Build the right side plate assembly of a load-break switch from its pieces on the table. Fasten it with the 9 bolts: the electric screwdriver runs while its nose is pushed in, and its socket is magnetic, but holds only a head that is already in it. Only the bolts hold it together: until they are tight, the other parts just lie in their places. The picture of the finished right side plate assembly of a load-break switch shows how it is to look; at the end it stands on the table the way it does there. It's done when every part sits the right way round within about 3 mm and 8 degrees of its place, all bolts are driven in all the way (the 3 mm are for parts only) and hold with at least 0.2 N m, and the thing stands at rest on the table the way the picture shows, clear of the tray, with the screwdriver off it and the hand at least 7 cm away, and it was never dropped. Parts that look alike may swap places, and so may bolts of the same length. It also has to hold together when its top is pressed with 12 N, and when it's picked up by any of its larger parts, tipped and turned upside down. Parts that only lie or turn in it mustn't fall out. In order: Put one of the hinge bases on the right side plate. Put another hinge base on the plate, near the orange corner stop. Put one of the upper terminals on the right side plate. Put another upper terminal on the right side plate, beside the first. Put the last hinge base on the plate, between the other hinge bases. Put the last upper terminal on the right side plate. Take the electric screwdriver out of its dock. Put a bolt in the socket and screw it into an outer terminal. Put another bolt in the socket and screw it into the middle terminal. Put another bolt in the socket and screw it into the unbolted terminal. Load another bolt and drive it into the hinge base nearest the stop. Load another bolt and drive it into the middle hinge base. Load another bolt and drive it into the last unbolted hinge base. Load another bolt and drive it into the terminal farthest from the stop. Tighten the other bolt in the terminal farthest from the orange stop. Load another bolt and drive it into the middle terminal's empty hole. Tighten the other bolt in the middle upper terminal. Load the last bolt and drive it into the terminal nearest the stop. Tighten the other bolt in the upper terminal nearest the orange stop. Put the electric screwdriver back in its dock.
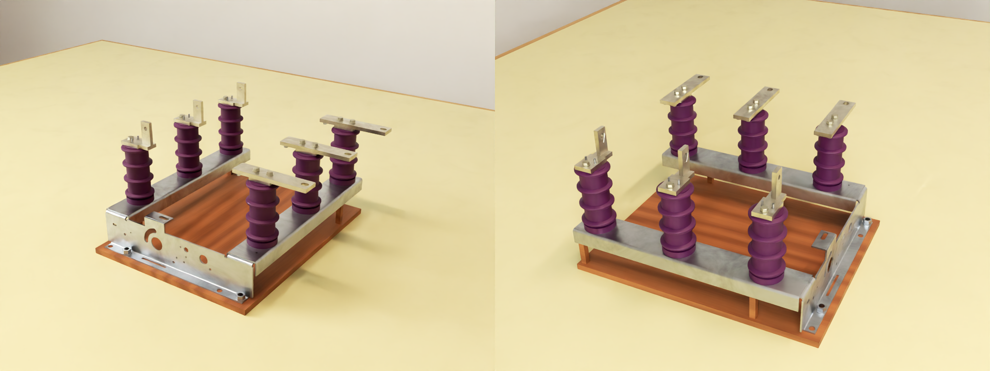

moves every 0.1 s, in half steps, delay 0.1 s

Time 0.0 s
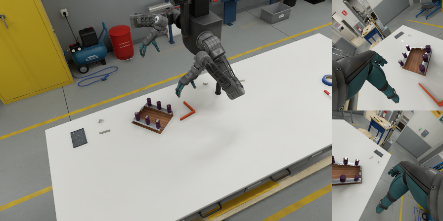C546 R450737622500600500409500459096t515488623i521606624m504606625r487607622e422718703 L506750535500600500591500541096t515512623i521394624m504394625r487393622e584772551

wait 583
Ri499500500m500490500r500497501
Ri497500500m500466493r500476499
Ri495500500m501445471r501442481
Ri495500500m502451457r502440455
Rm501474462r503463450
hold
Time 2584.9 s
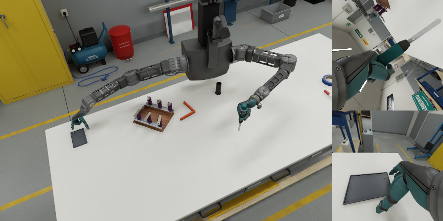C546 R318824534502592462401507511072t515488623i516606624m506543575r490541566e411780610 L586770487484504401599497484000t536437603i520464569m505465569r491467562e678759596

R502516483
R501514487
R499512496e500494498
R500508500
R502502500
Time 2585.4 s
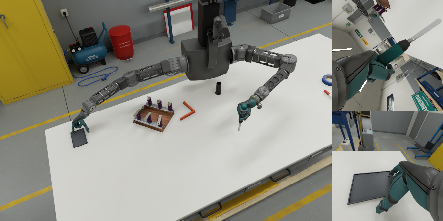C546 R319828530502592462401507512072t515488623i516606624m506543575r490541566e411778607 L586770487484504401599497484000t536437603i520464569m505465568r491467562e678759596

R507500496
R509502496
R509500496
R509500496
R509500496 Lm500488492
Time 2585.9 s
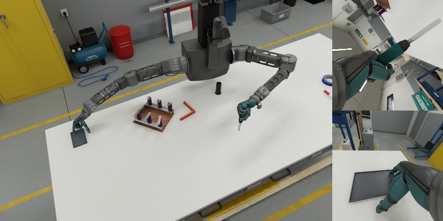C546 R320828529502593462401507512072t515488623i516606623m506543575r490541566e411779608 L586770487484504401599497484000t536437603i520464569m505465568r491467562e678759596

R509500494
R509500496
R509500496
R509500496
R509500494 Li501492488m500489491
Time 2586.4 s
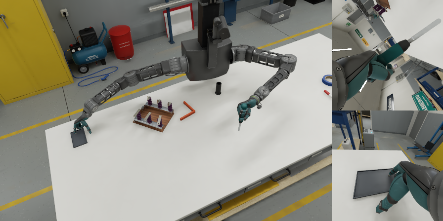C546 R323828528502592462401507512072t515488623i516606623m506543575r490541566e411779609 L586770487484504401599497484000t536437603i520464569m506465569r491467562e678759596

R509500494
R509500496
R509502496
R509502496
R509500496
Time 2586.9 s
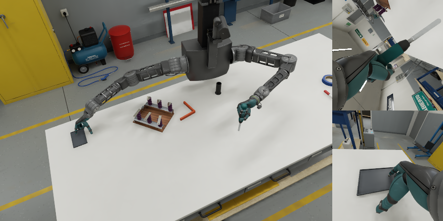C546 R325828527502592462401507512072t515488623i516606623m506543575r490541566e411780610 L586770487484504401599497484000t536437603i520464569m506465569r491467562e678759596

R509500496
R507500494i500499500
R507500494
R507500496i499499500
R506502499
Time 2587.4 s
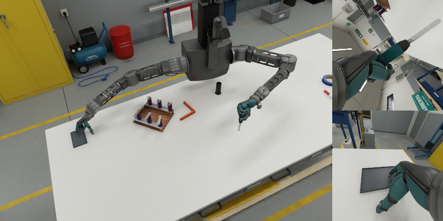C546 R327828526502592462401507512071t515488623i516605623m506543575r490541566e411780611 L586770487484504401599497484000t536437603i520464569m506465569r491467562e678759596

R504500499
R503500497
R505500497i501500500 Lr499491492
R507500496
R505500497
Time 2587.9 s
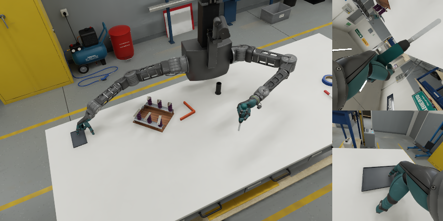C546 R328828525502592462401507512071t515488623i515606623m506543575r490541566e411781611 L586770487484504401599497484000t536437603i520464569m506465569r491467562e678759596

R503500497
R505500497
R505500497
R505500497
R505500497
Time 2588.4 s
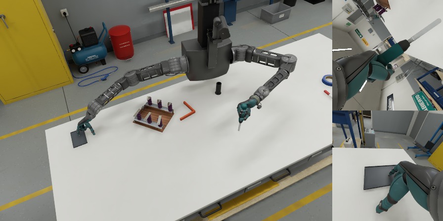C546 R330828524502592462401507512072t515488623i516606623m506543575r490541566e411781612 L586770487484504401599497484000t536437603i520464569m506465569r491467563e678759596

hold
R502500500
R502492500
R500484500
R497480505 Lr500492491
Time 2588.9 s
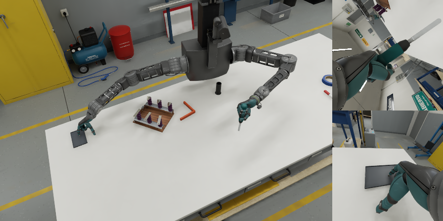C546 R331828524502592462401507512072t515488623i516606623m506543575r490541566e411781612 L586770487484504401599497484000t536437603i520464569m506465569r491467563e678759596

R497478511
R496486517
R495498522
R498504515
R499502504
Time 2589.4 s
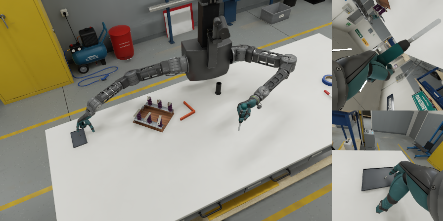C546 R330824528502592462401507512072t515488623i516606623m506543575r490541566e411783615 L586770487484504401599497484000t536437603i520464569m506465569r491467562e678759596

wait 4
Lr499492491
hold
hold
Lm499489491
hold
hold
hold
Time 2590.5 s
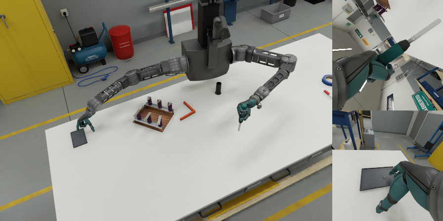C546 R330824528502592462401507512072t515488623i516606623m506543575r490541566e411783615 L586770487484504401599497484000t536437603i520464569m506465568r491467562e678759596

hold
hold
hold
Lm500489491
hold
hold
hold
hold
hold
hold
hold
Lm500489491
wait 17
Lm501489491
hold
hold
Lm500489491
hold
Lr500491492
hold
hold
Lm499489491
hold
Lr499491492
hold
hold
hold
Li502492488
hold
Lr499492491
hold
hold
hold
Li501492488m500489491
hold
hold
hold
hold
hold
hold
hold
hold
hold
hold
hold
hold
R505502495
R512508491
R518514487
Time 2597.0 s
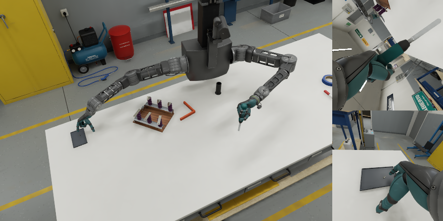C546 R330824528502592462401507512072t515488623i516606623m506543575r490541566e411783615 L586770487484504401599497484000t536437603i520464569m505465569r491467562e678759596

R519518487
R514516490
R507514494
R501510498
R500504498
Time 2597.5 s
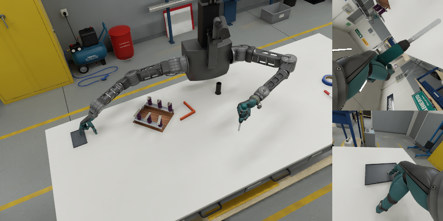C546 R334828525502592462401507512072t515488623i516606623m506543575r490541566e411784615 L586770487484504401599497484000t536437603i520464569m505465569r491467562e678759596

Li501492488
R501498496
R499500494
R499500494
R499500494
